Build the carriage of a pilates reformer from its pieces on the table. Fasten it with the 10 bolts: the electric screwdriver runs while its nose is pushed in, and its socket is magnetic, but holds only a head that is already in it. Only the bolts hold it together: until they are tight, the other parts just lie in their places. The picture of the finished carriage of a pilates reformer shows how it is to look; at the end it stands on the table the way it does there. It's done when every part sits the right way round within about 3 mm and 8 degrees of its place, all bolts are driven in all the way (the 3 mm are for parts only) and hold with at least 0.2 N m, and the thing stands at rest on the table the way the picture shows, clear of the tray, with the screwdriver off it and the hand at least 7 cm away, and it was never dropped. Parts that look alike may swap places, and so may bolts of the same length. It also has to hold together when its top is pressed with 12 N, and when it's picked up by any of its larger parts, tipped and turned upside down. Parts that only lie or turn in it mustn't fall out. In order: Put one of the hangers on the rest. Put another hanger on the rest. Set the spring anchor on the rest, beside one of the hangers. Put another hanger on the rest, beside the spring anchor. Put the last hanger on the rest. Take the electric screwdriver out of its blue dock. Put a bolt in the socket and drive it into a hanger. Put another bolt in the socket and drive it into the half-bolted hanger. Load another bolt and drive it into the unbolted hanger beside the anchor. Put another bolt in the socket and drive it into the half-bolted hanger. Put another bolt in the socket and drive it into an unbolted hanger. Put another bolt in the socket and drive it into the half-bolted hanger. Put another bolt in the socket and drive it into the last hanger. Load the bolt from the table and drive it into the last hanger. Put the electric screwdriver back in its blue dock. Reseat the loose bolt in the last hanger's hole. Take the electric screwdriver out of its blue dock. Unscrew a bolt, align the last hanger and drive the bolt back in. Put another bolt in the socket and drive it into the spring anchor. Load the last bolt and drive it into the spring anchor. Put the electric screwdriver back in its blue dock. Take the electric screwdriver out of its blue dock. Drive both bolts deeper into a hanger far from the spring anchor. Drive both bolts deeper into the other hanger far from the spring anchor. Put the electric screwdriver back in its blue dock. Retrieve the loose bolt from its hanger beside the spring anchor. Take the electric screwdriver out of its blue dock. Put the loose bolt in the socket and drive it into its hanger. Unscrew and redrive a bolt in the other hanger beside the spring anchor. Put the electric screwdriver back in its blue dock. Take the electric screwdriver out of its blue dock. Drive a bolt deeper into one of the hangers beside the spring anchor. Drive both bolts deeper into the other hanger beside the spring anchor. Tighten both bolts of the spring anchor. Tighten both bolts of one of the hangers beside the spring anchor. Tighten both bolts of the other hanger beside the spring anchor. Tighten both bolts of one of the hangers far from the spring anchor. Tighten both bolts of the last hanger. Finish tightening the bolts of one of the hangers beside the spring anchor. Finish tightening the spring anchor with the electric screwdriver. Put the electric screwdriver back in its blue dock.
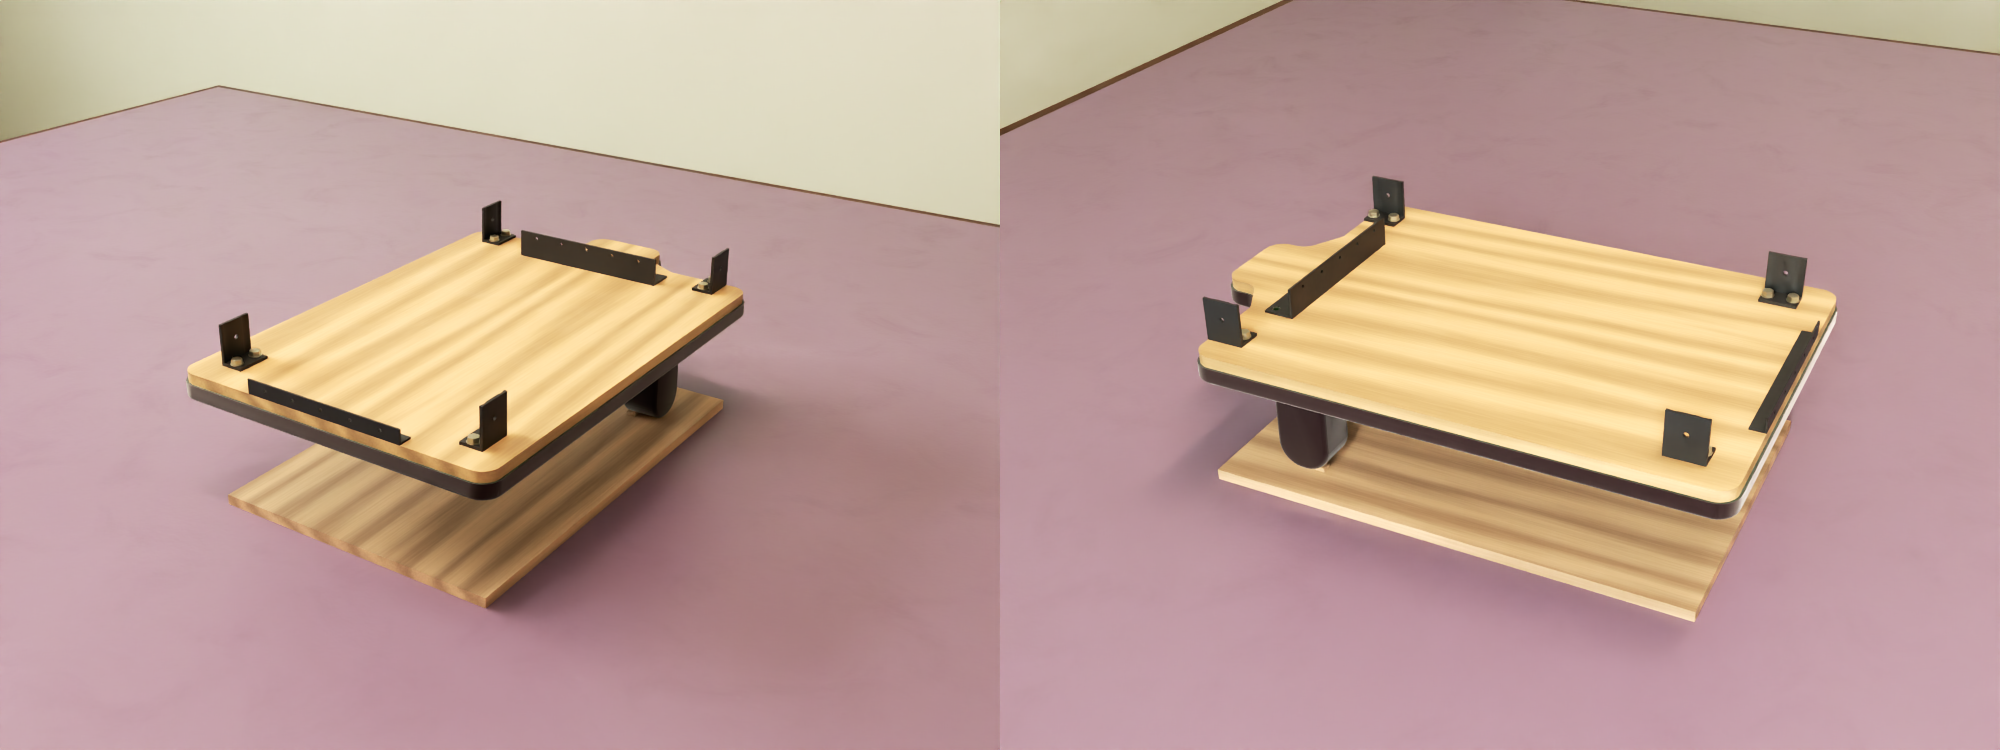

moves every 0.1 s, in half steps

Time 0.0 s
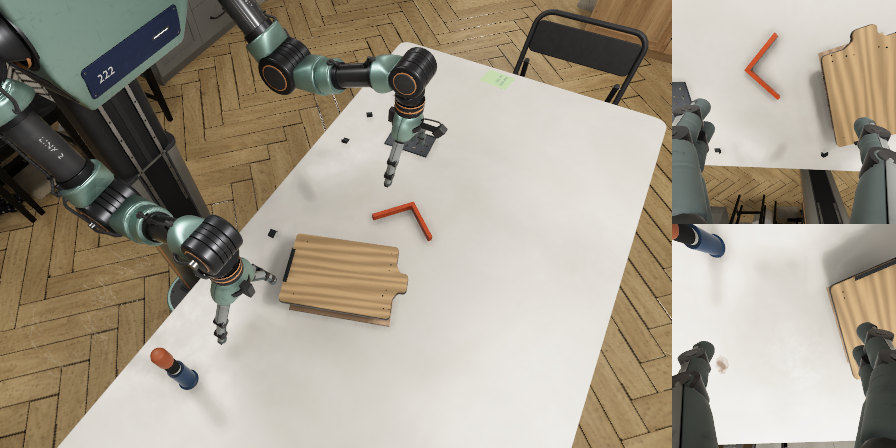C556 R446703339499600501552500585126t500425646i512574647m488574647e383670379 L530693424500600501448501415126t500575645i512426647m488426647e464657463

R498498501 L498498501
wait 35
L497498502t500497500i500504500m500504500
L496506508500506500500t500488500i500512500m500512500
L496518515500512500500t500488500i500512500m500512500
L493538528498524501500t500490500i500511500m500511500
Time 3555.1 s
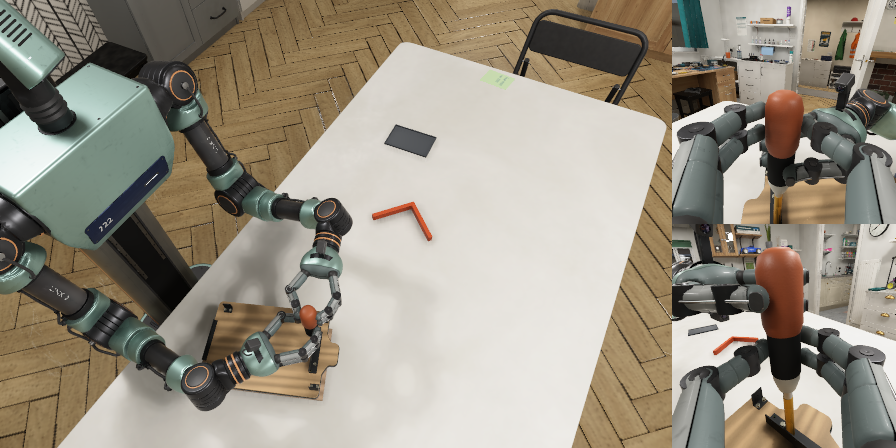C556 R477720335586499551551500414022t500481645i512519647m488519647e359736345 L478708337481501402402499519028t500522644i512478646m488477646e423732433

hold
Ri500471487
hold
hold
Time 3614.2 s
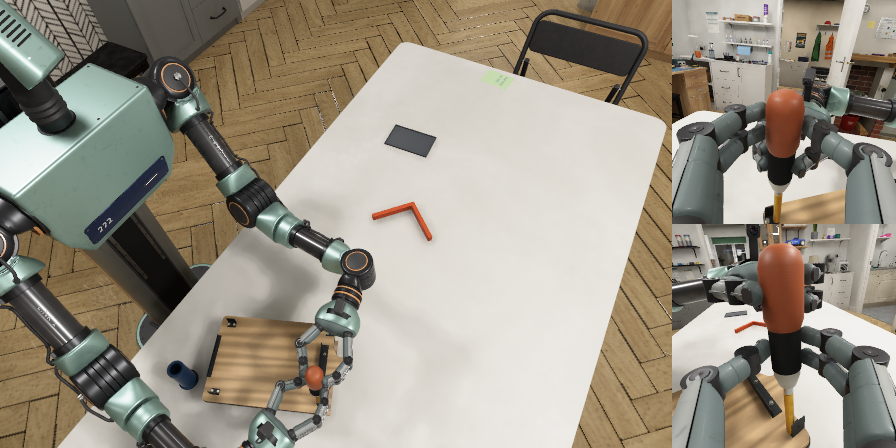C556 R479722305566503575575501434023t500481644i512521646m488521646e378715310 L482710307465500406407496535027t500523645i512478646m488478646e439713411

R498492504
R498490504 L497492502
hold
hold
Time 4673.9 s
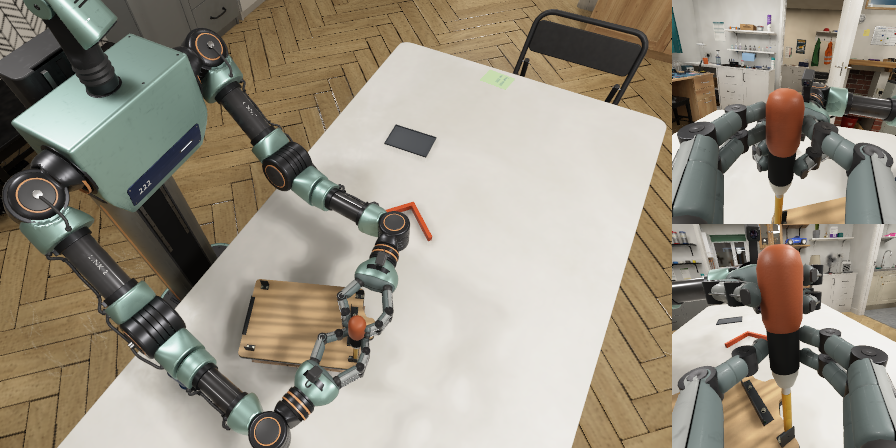C556 R500719327566503575575500434024t500479645i512520646m488520646e398709332 L502707330465496407407497535028t500523644i512478646m488478646e460707434

Rt500533482i500473488m500475489
Rt500531483
Rt500531484
hold
hold
hold
hold
hold
Lm500527489
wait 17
Ri500473488
hold
hold
Rm500475489
hold
hold
hold
hold
hold
hold
hold
hold
Rt500530485
hold
hold
hold
hold
hold
hold
hold
hold
hold
R498498504 L498498504
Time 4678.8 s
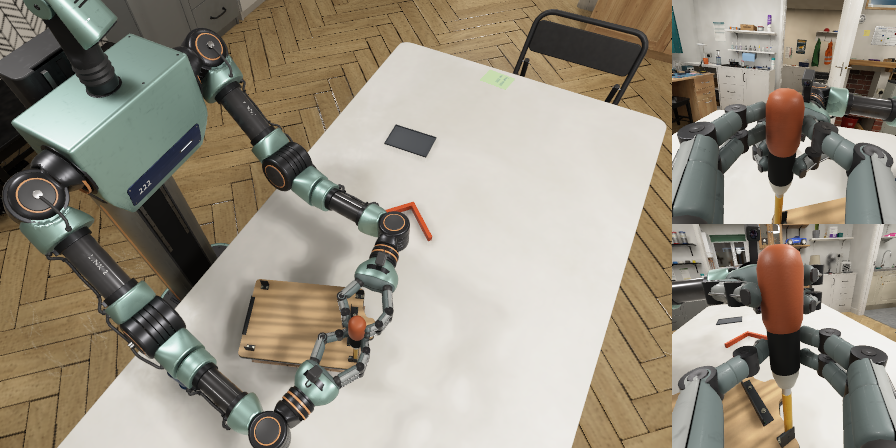C556 R500719327566503575575500434023t500480644i512520646m488520646e398709332 L502707330465496406406497535028t500523644i512478646m488478646e460707434

R500500503 L498500504
R500502503 L498502504
R498502504 L498500504t500469485
R498502504 L498500504
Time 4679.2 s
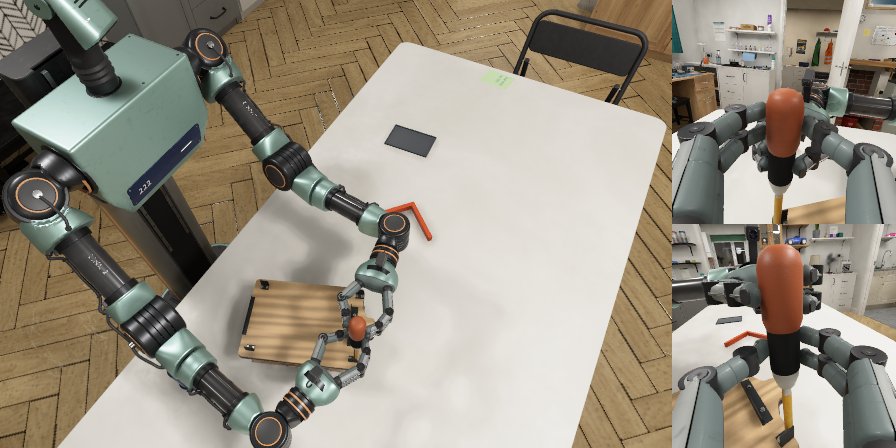C556 R500720327566503575575500434023t500480644i512520646m488520646e399709332 L502708330465496406406497535028t500523644i512478646m488478646e460707434

R497502502 L498500504
R497502502 L498502504
R497502502
R498502501 L498500501
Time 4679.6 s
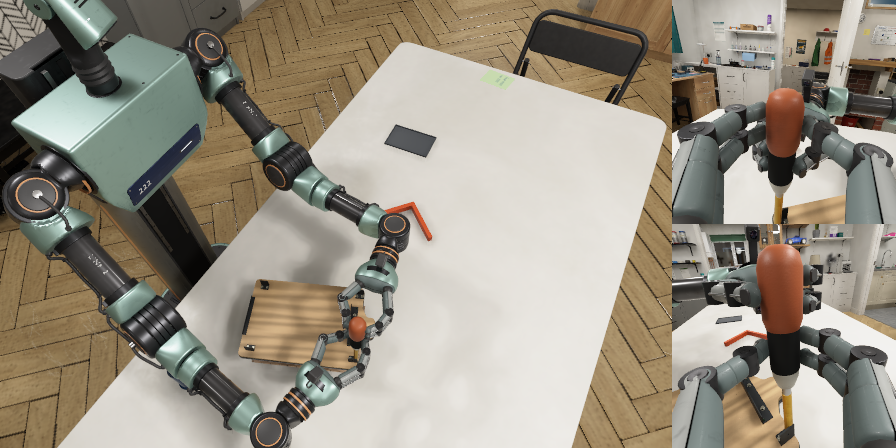C556 R500721327566503575575500434023t500480644i512520646m488520646e399709332 L502709330465496406406497535028t500523644i512478646m488478646e460707434

R498502501 L498502501
R498506501 L500504503
R498508501 L498506504
R497510502 L498508504
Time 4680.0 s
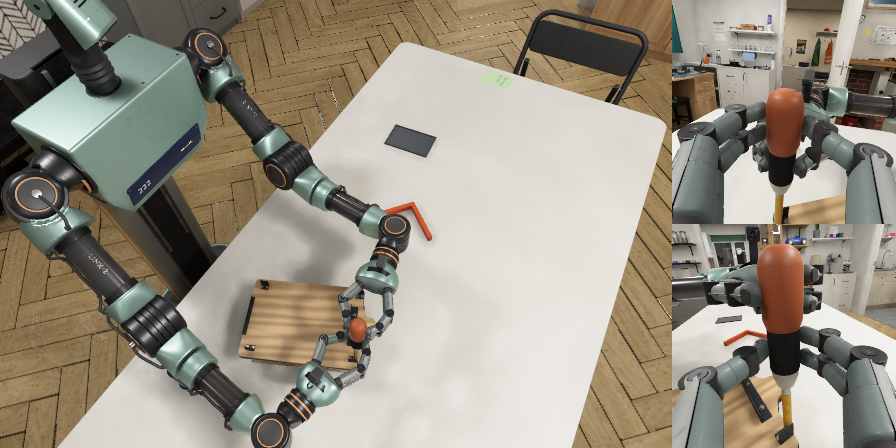C556 R500722327566503575575500434023t500480644i512520646m488519646e400708332 L502710330465496406406497535028t500523644i512478646m488478646e460707434

R497510502 L498508504
hold
Lt500468484i500525490m500526489
R500498503 L498496501
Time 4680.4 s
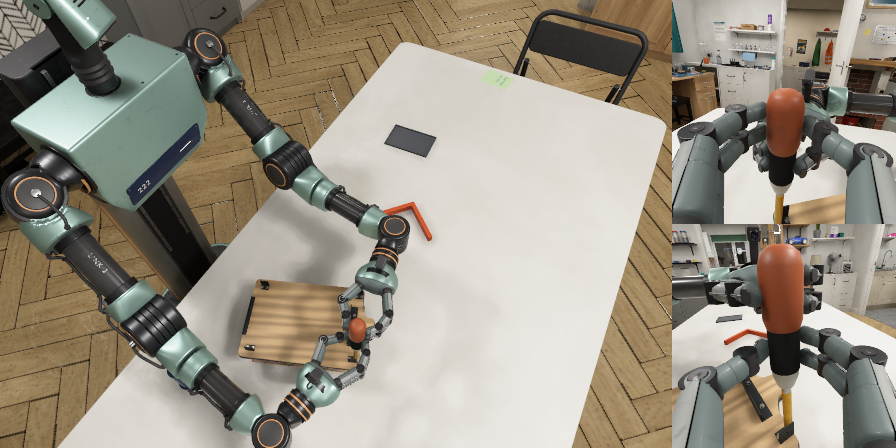C556 R500723327566503575575500434023t500480644i512520646m488520646e400708332 L502711330465496406406497535028t500523645i512479646m488479646e460707434

R498494501 L497492502
R498492501 L497492502
L497492502
hold
